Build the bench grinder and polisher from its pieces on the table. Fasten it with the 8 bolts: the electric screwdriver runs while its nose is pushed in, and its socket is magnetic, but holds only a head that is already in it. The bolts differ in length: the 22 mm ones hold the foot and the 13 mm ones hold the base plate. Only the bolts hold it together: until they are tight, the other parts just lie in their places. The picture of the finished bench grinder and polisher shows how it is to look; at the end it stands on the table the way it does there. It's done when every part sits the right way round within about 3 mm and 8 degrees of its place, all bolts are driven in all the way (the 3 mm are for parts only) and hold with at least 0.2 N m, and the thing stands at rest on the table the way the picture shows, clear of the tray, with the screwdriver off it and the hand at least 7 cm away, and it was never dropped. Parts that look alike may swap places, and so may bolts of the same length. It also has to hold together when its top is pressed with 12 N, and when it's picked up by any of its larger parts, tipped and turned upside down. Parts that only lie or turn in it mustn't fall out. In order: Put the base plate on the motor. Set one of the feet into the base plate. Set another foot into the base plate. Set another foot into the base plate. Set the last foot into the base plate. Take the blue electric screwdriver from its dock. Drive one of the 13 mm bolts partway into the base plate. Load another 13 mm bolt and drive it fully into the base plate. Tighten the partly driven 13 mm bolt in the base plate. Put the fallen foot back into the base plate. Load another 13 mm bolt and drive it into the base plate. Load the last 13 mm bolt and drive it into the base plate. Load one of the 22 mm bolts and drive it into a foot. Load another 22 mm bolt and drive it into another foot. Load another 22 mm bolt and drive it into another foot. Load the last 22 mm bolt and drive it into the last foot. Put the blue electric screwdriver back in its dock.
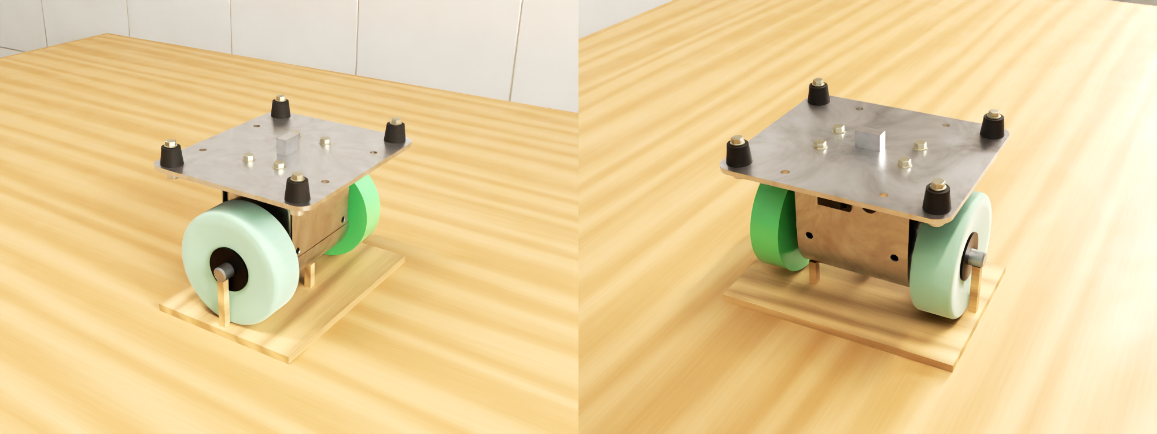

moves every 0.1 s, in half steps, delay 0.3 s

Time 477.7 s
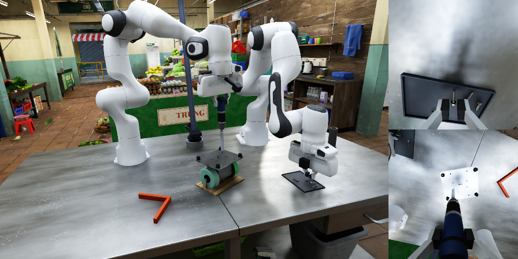C518 R523553489501600500416501445031e423471548 L612631477500600500549500413011e586490541

hold
hold
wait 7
R498500499 L500502500
R497504497 L502508501
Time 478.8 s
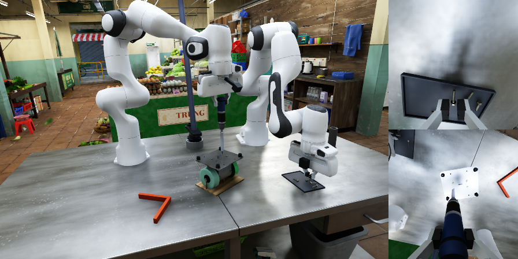C518 R523553489501600500416501445031e423471548 L612631477500600500549500413011e586490541

R497504497 L502512501
R498504499 L502510501
R500504500 L500506500
R500504500 L500504500
R500504500 L498506499
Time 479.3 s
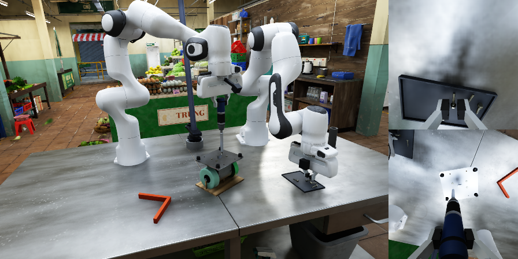C518 R523554488501600500416501445031e423471548 L612632477500600500549500413011e587491540

hold
L500504500
L500504500
hold
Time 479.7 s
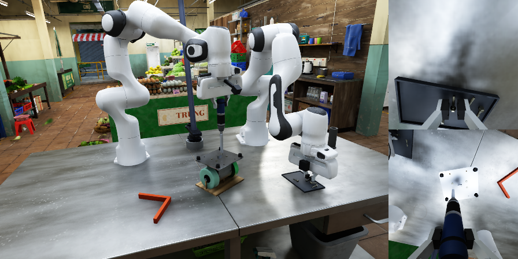C518 R523555489501600500416501445031e423471548 L612633477500600500549500413011e587491540

L500502500
L502502501500500500489
hold
L500500500
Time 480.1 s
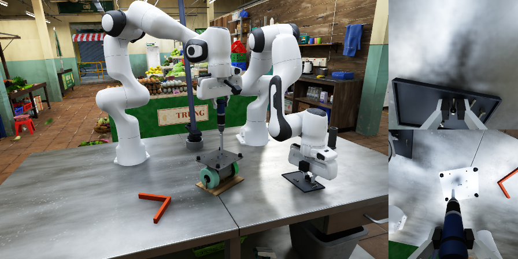C518 R523555489501600500416501445031e423471548 L612634477500600500549500413011e587492539

hold
hold
hold
hold
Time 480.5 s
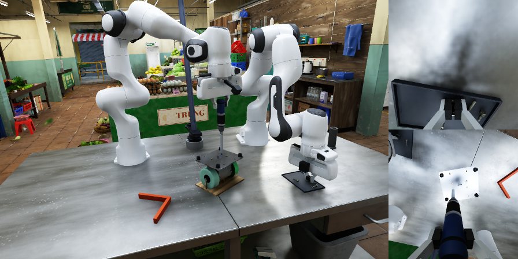C518 R523555489501600500416501445031e423471548 L612634477500600500549500413003e587492539

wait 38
R500502500
R500504500
R500506500
R500504500
hold
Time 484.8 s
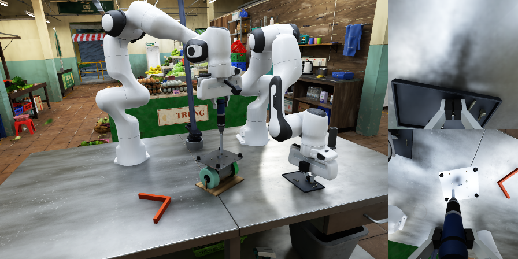C518 R523556489501600500416501445031e423471548 L612634477500600500549500413003e587492539

hold
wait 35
R500504500 L500494500
R500508500 L500486500
R500514500 L498468499
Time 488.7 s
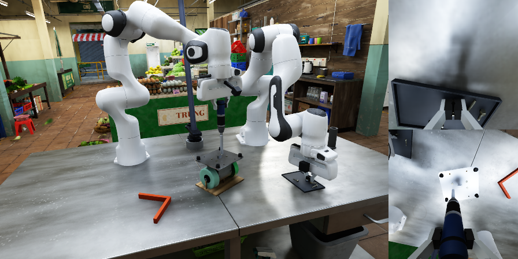C518 R523556489501600500416501445031e423471548 L612634477500600500549500413003e587492539

R500516500 L496448501501500504500
R500516500 L487430502497504510500
L475424507494508519500
L464428510491510529500
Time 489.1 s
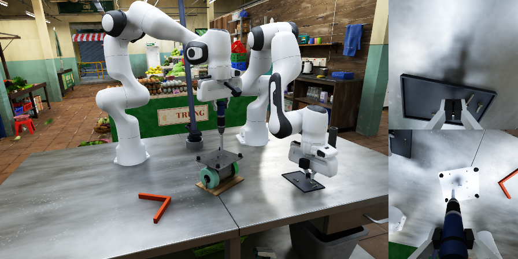C518 R523557488501600500416501445031e423471547 L612630477500600500549500413003e586490541

L461440511490510535500
R498516501 L459452511490512535500
L457456510490512535500
L457458510489512536500
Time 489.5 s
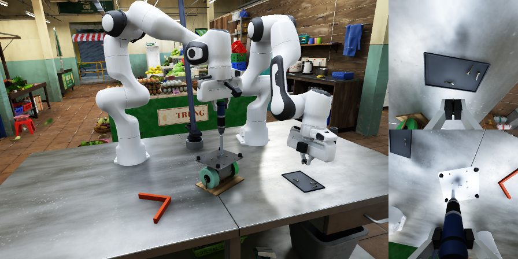C518 R523558488501600500416501445031e423471547 L606614479485599495544502410003e589481554

L459458511487510536500
L459458511485510535500
R499516502 L460456509485510535500
L458456508486510533500
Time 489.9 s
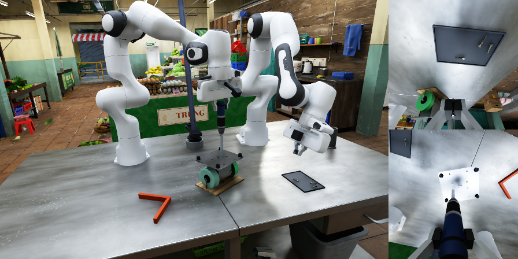C518 R523558488501600500416501445031e423471547 L597605481460591490535504406003e590476564

L457456504488508528500
R498516499500500500500 L464460502492504521500
L475470499497502512500
L486484498
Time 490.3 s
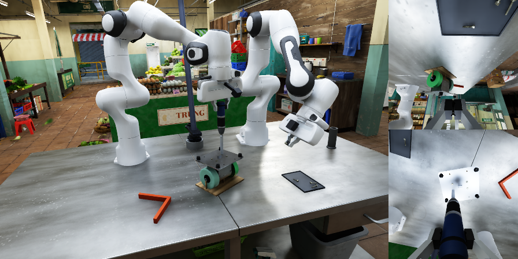C518 R523558489501600500416501445031e423471547 L588596483439578484527501404003e590474571

R498516501 L492494498
hold
hold
R500516500
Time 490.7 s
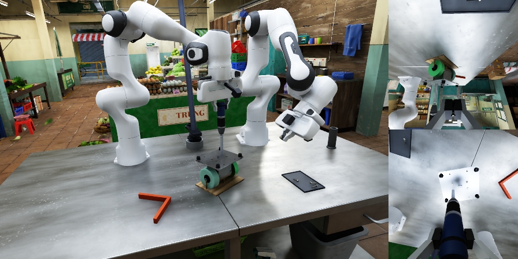C518 R523558488501600500416501445031e423471547 L584590483434573483526501403003e589473575

hold
hold
R498516501
hold
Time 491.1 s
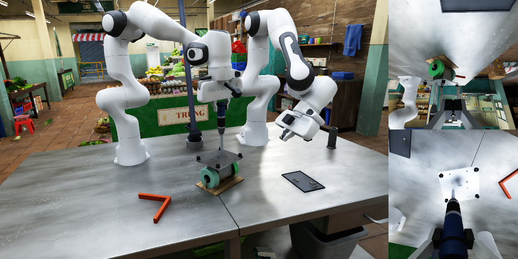C518 R523558488501600500416501445031e423471547 L584590483434573483526501403003e589473575

hold
hold
R498516499
hold
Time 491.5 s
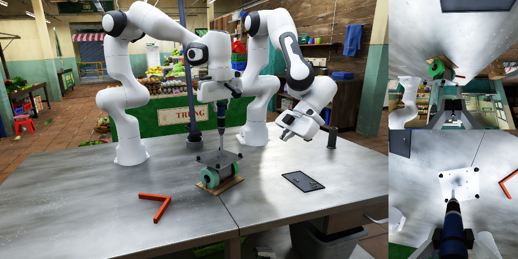C518 R523558488501600500416501445031e423471547 L584590483434573483526501403003e589473575

hold
hold
hold
hold
